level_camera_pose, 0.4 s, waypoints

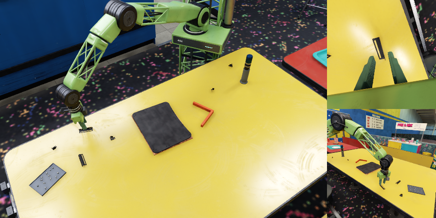R -461 1174 972, 11 99 2, -20 0 98, 34. Base. Camera 1971, -2 73 68, 100 3 0
R385794493511599502480500598034 B500500500

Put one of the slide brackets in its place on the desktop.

R383795494510599502481500598034
